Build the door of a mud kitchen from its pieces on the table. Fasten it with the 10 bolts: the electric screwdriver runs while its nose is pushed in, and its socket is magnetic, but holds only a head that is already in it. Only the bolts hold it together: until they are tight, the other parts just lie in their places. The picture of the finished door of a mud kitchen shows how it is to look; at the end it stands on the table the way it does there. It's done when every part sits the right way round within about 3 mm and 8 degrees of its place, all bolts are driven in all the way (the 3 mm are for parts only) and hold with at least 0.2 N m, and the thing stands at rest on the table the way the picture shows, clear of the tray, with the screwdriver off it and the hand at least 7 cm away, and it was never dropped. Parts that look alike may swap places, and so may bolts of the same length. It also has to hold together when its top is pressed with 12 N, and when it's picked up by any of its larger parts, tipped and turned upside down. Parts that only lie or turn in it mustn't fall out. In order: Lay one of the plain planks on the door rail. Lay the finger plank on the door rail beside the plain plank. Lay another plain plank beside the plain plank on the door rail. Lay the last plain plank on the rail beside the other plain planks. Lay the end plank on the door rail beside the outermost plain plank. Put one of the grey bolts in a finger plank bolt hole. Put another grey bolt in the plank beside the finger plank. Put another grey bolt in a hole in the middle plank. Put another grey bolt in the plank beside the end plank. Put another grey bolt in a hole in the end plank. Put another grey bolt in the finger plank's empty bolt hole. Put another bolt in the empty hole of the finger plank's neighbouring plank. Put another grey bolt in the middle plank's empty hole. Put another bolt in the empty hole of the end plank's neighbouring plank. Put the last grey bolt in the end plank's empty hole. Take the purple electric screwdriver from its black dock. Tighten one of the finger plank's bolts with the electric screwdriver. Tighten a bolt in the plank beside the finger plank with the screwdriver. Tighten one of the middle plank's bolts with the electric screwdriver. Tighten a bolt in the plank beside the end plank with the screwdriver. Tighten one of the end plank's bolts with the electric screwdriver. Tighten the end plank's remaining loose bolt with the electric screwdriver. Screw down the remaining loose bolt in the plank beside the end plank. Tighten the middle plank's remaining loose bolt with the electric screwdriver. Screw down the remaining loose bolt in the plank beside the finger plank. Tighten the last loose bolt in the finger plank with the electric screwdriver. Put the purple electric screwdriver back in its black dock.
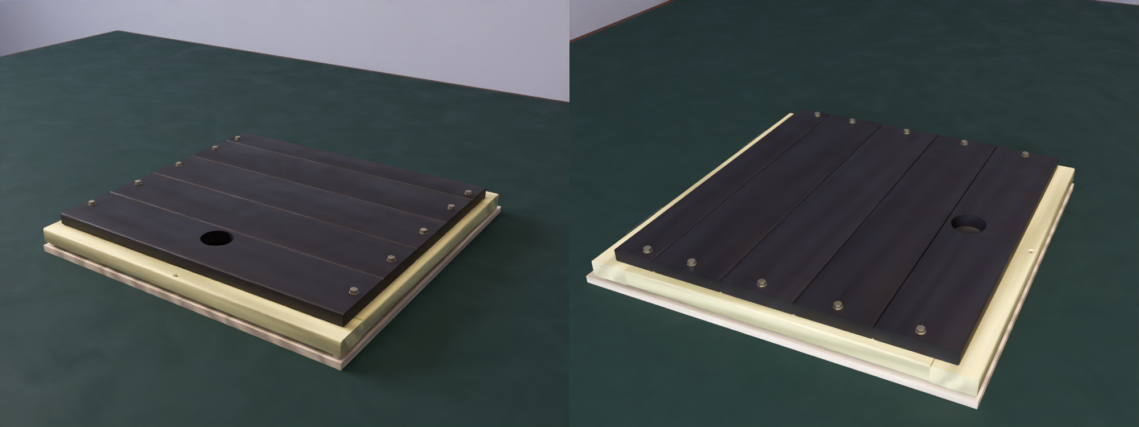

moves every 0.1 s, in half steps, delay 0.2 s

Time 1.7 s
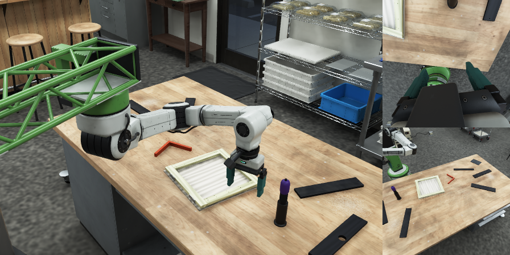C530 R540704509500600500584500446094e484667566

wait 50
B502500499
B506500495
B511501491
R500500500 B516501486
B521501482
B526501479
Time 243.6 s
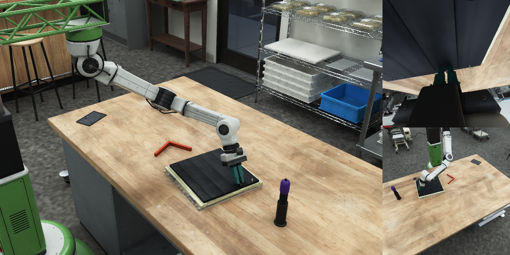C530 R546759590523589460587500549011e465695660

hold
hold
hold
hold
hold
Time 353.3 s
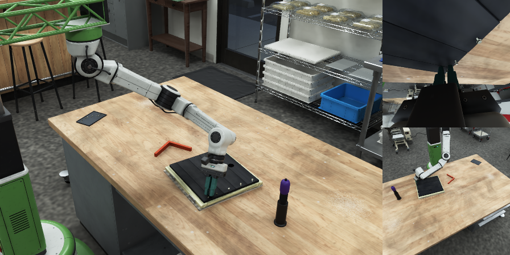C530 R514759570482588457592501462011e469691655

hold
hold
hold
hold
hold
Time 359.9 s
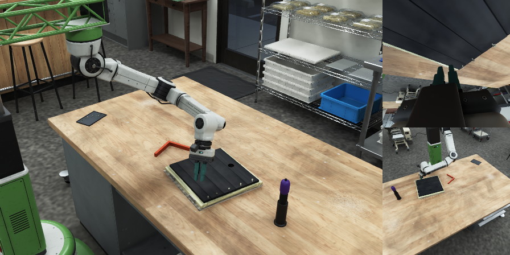C530 R500751587491592462598501479014e459690681

R432496587511476502505e437492577
R431498585513474501500
R428498589513474501500e430484571
R428498589513476501500
R428498589513476501500
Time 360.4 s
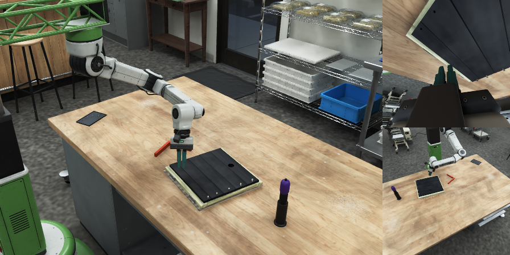C530 R483750608498595470600502500009e445689698

R430498588511476502500e417480559
R430498588512476504500
R428498589512476504500
R426500587512474504500e378506533
R426502587512474504500e357524517
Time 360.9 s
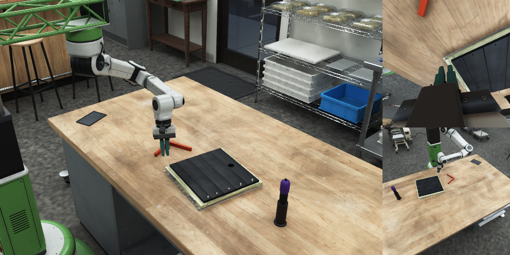C530 R463749633503598481597502525009e418683717

R427502585511476507500e353526501
R430500586511476507500e363504500
R428502588511474507500
R426500589512474508500
R425498590512476508500
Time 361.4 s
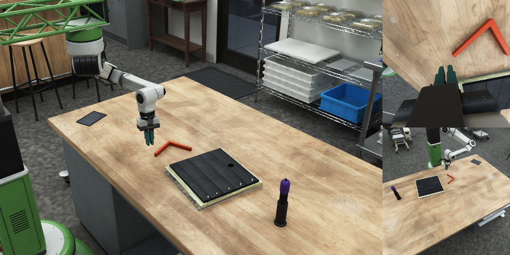C530 R446749653503600491590502544009e387686719

R424498588512476508500e385458483
R427500585511476507500e386470470
R429504584509474507500
R430506586508474510500
R430504586508476510500
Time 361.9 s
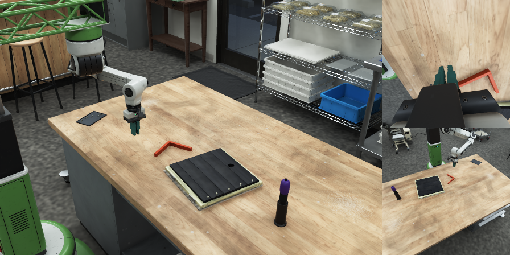C530 R426749677497600501577501564009e356676716

R431504583510476509500e440454475
R428504582508476510500
R424504584508476510500
R425506585508474510500e457464476
R427506585506474511500
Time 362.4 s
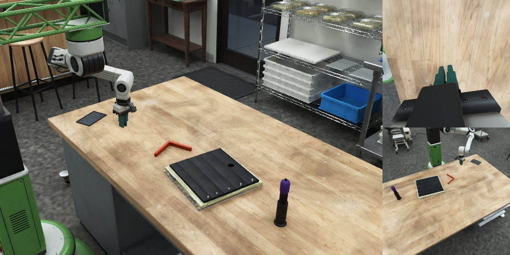C530 R407751699488599506560502580009e337665709

R429506584506476511500
R427504585506476511500e481480488
R427504585504476511500
R426506583504476511500
R426508583504476511500e497494499
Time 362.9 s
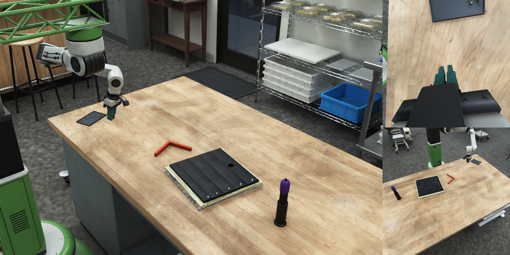C530 R385753724476597508538502592009e328657703

R426510581506474511500
R429508580506476511500
R432508576504478511500e512504510
R440506567504480511500
R450504555505484509500
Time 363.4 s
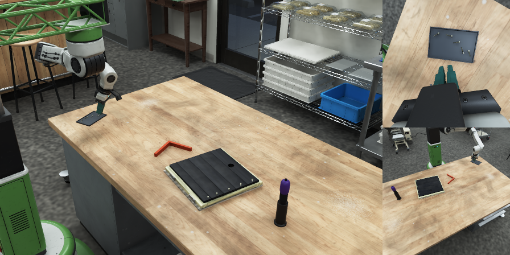C530 R368755744466594505518502598009e328657703

R463502539504488505500
R476502526501492504500
R488502513501496502500
R495500504
hold
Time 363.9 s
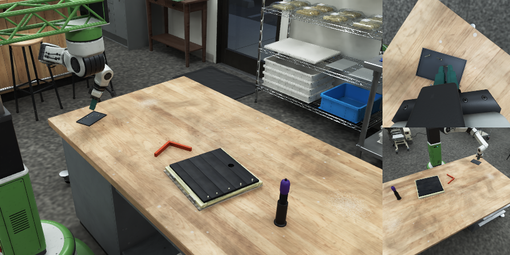C530 R355756757459591501504500600009e331659705

hold
hold
hold
hold
hold
hold
hold
hold
hold
hold
hold
hold
hold
R500500500
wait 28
R502502499500500504500e511494511
R506506500500500513500
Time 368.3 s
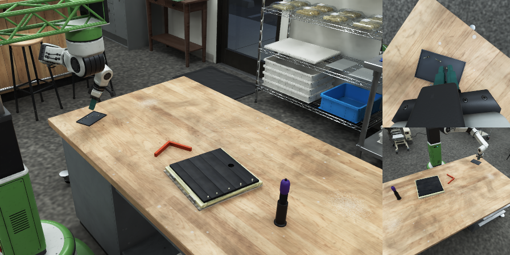C530 R355756757459591502504500600009e331659705

R510510498501502521500
R512512498502502527500
R512514498501502532500
R515514501502502533500
R515512501502502533500
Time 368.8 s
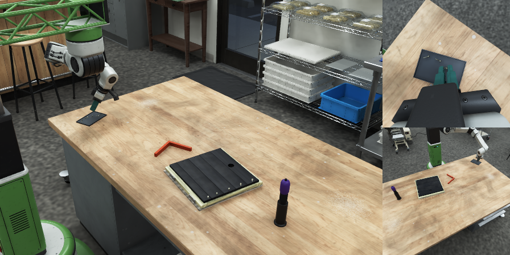C530 R357758757445583503505500600009e341660713

R515510499502502533500
R512510498502502529500
R511508500503502525500
R509508501501500519500
R509508501501500515500
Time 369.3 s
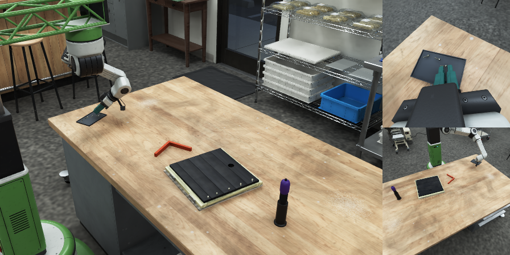C530 R361762757424565505506500600009e357667720

R504510499
R502510499500500504500
R500508500
R502506499
hold
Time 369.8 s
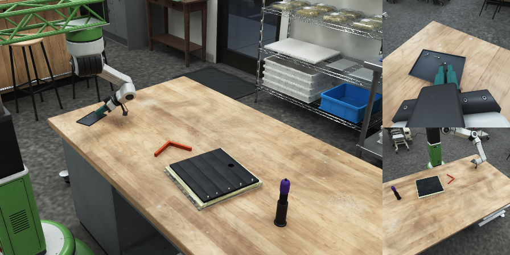C530 R362764757418557505506500600009e363671721

hold
R499500498
R499502498
R499504498
R500506500
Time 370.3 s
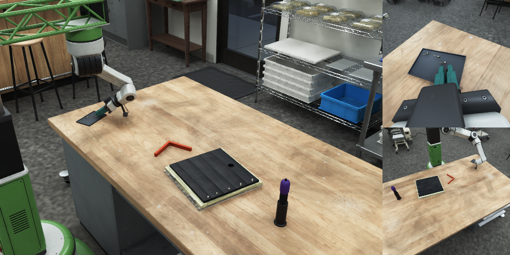C530 R362765757418557505506500600009e363672721

Re505496502
hold
hold
R499502498500500500491
hold
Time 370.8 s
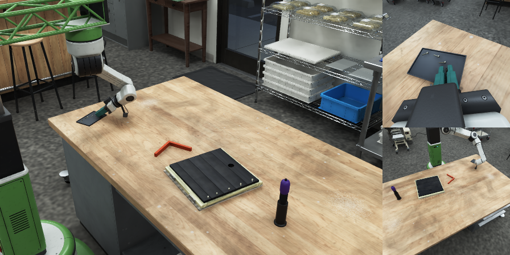C530 R362766757418557505506500600009e364672721

hold
hold
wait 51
R500494500
R502474499499500498500
R512452493499504496500
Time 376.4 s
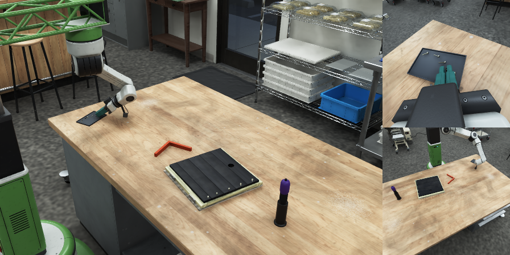C530 R362766757418557505507500600006e364671721

R538446477497512491500
R565454463494518485500e482454504
R583470454493522481500
R594482450492526478500e502478506
R598488449491526476500
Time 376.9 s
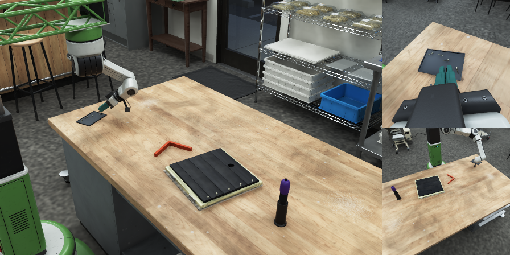C530 R370755753423562511515501599006e359663722

R597488451492526478500
R597490451492528478500e518494508
R598492449490528478500
R598494447488526479500e527502509
R597496445488526479500
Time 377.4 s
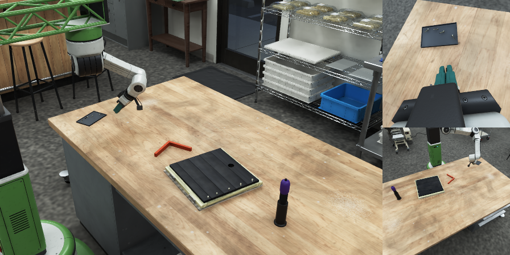C530 R398751738444579523542503591006e363659724

R597496445488528479500
R597496445486528480500e534510506
R597498445484526480500
R600500442482526481500e545516507
R602502441482528481500
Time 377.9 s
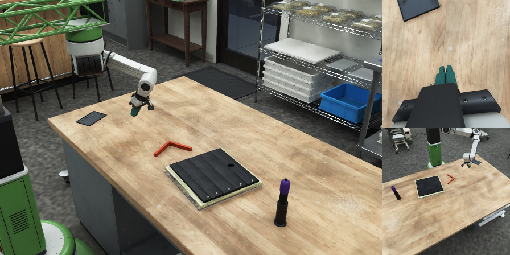C530 R424750724466591525563503577006e372662726

R602500441483528483500
R598500442481528484500e556520503
R597498440479528484500
R598496442480528486500
R598496442478526487500e562522494
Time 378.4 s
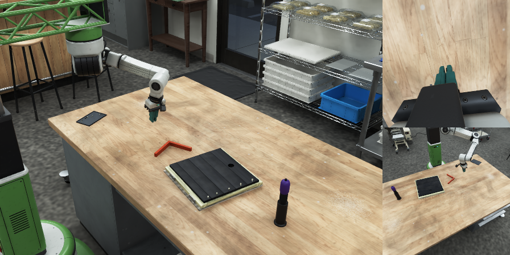C530 R450750708485598515581503558006e387668727

R595500441478526487500
R593500440479528489500
R591500441478528491500e569522485
R594498442478526491500
R594498442476526492500
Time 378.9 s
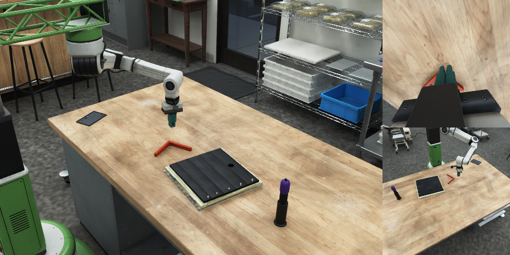C530 R473750694497600499592503538006e400673725

R595500439476528494500e579524471
R594500437476528494500
R592498438476526494500
R590498439475526496500e587514453
R589498441475528496500
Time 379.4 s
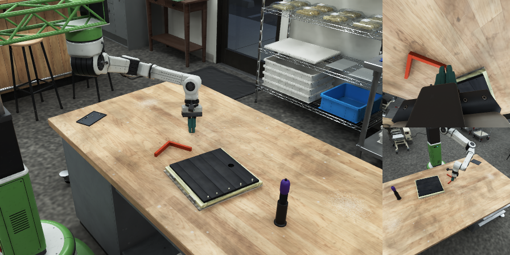C530 R501750676499597475599504510006e426681715

R586498445477526496500
R574504451482522496500
R556518460486516497500
R535526474490510497500
R515526490496506500500
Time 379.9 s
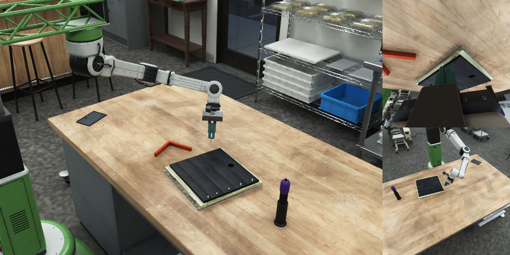C530 R523750662493590457599501487006e448684700

R504520499
hold
R498502501
hold
hold
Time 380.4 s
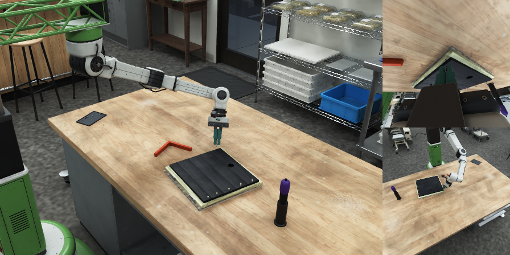C530 R526755660492589454598500483006e450685696

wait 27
R500502496
R502504493
R501506491
R499506492
R499506492
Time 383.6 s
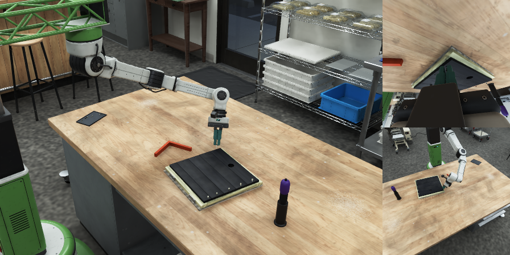C530 R526756659492589454599500483006e450686695

R499508496
R499508498
R500508500
R500508500
R500500500
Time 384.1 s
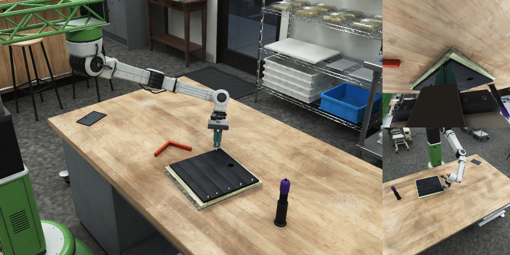C530 R526758658492589454599500483006e451687695

hold
hold
hold
hold
hold
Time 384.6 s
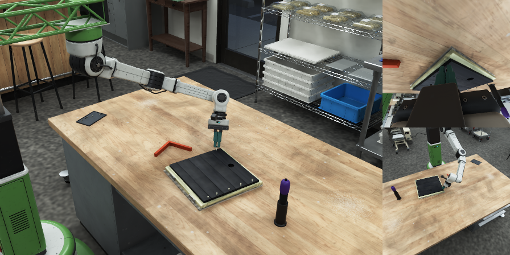C530 R526758658492589454599500483006e451687694

hold
hold
hold
R499500498
R497500499
R495502498
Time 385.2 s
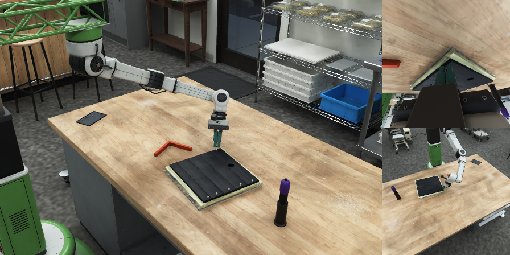C530 R526758658492589454599500483006e451687694

hold
R499500498
hold
R502500499
hold
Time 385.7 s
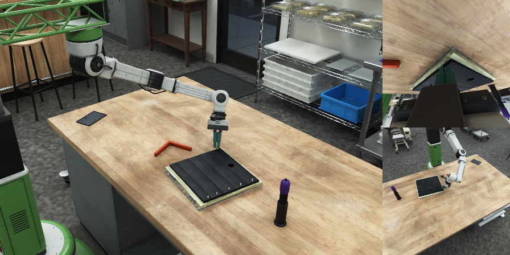C530 R525758658492589455599500483006e450687695

R503500501
R501500502
hold
R499500503
R496500501
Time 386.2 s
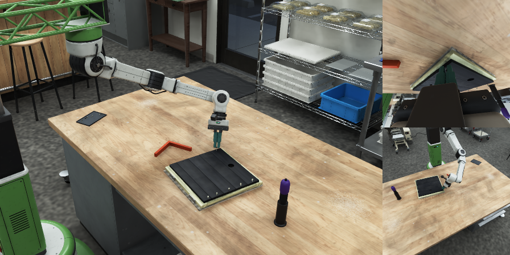C530 R526758658492589454598500483006e451687694

hold
R497498499
hold
R499498498
hold
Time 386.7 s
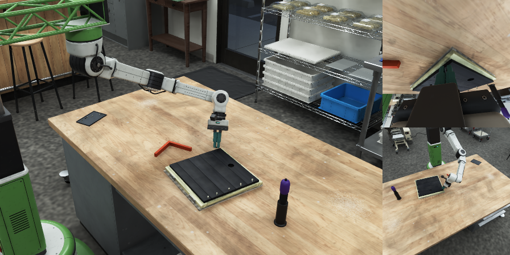C530 R525758658492589454599500483006e450687695

R500500500
hold
hold
R500498500
hold
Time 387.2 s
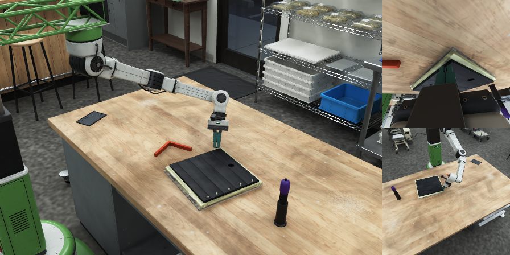C530 R525758658492589454599500483006e450687695

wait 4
R500502500
R500504500
hold
hold
R498500501500500500514
R498500501500500500505
hold
hold
hold
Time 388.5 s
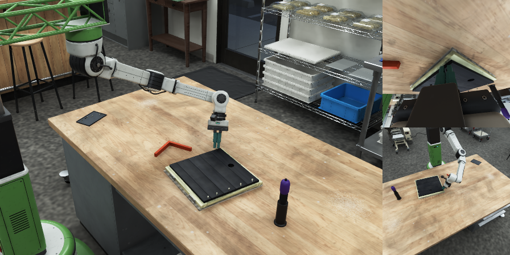C530 R525759658492589454599500483006e450688694

hold
hold
hold
hold
hold
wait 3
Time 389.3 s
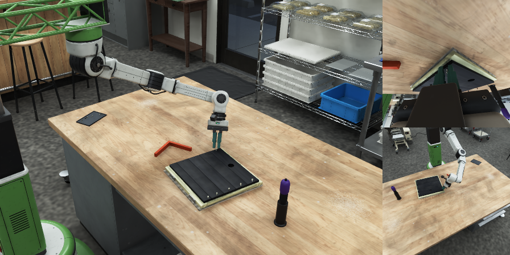C530 R525759658492589454599500483011e450688694

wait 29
R500494500
R499478498
R499464498
R500458500
R498464501
R497472499
R499482498
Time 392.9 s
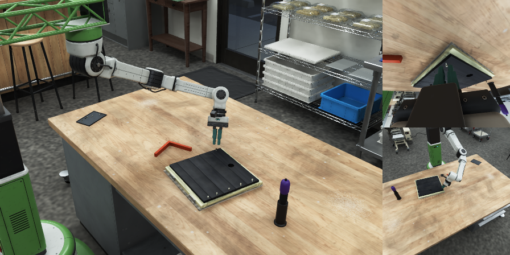C530 R525752658492589454599500483011e449685697

hold
hold
hold
hold
hold
R500498500
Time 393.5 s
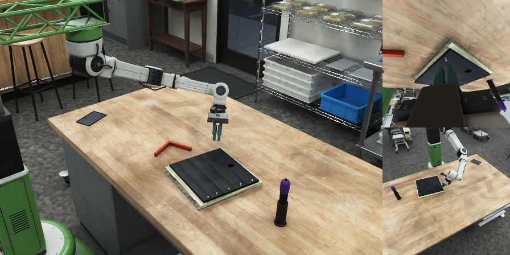C530 R525749658492589454599500483011e449684698

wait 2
B500504500
B500514500
B500525500
B500535500
B500543500
B500550499
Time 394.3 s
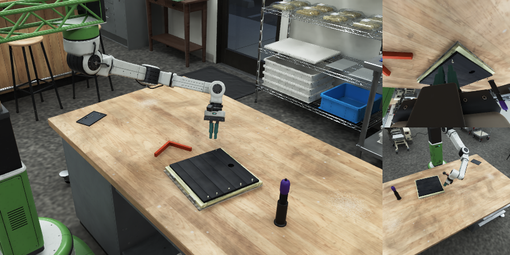C530 R520749664492589454599500483011e445684703

B500555499
B500558500
B500558500
B500556500
B500551500
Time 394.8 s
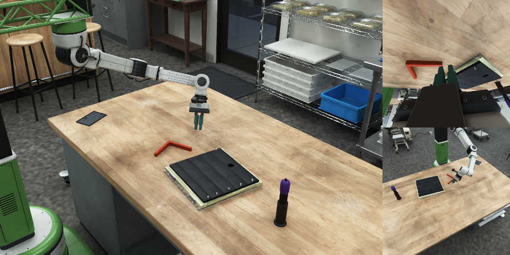C530 R499749688492589454599500483011e424684729

B500544500
B500536500
B500525500
B500514500
hold
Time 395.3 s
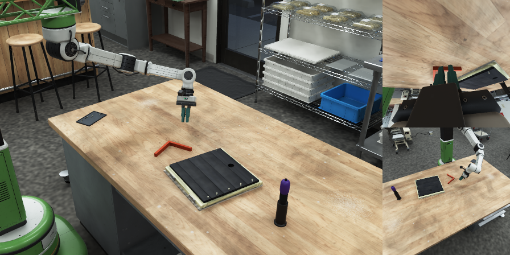C530 R486748705492589454599500483011e410684745

hold
hold
hold
hold
hold
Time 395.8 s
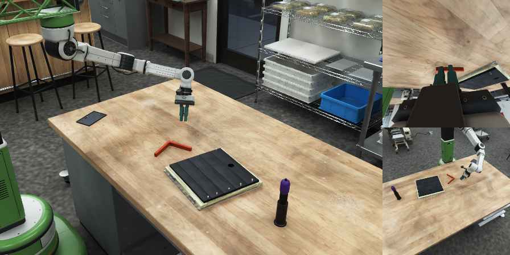C530 R485749706492589454598500483011e409684746

hold
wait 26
R496500506502502499500
R481500524506508498500
R464500546509516497500
R447500569513524495500
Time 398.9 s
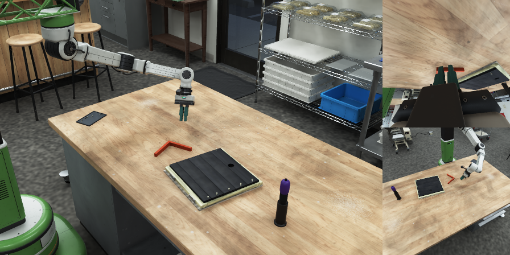C530 R484749707492589455598500481011e409684746

R436502581517530494500e450482549
R432500585519532493500
R430500586519532493500
R428500582518532491500e433478549
R428498580518532491500
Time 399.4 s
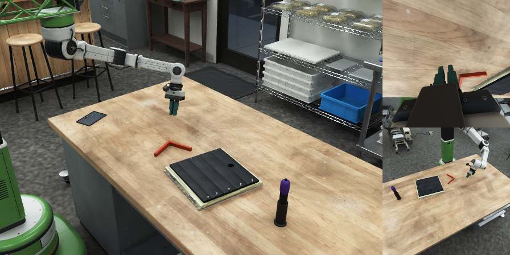C530 R469749726488595471591498458011e398681757

R426498577517534489500
R426500570515534490500e418480537
R421502562515532488500
R416502555515532488500
R413500547514532486500e394480525
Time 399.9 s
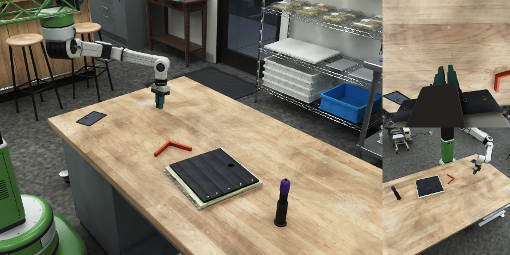C530 R449749746492599489574499433011e377676769

R414498543511532485500
R410498540511532485500
R408500534511532483500e376478499
R405502525509532484500
R404504517508532482500
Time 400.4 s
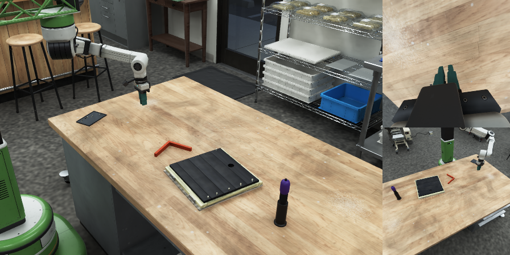C530 R426749758505600502551499414011e348671774

R404508512508532482500
R402510511506532481500
R400514505504532482500e372474443
R397516500504532482500
R401516497504530482500
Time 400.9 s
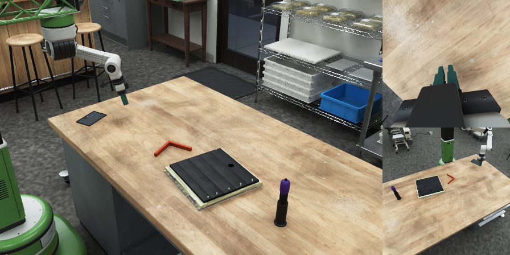C530 R400751763523597505523499403011e313667766

R409516496502528482500
R424514496501524487500
R442512498500518489500
R463508497502512493500
R478504500500508496500
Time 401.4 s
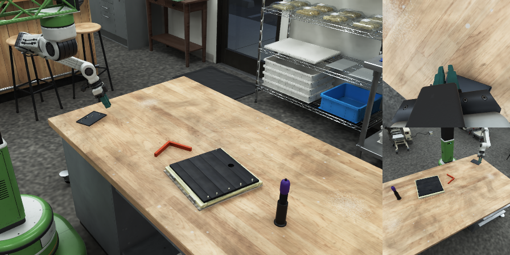C530 R376756762539592499497500400011e284658747

R491502499
hold
hold
hold
hold
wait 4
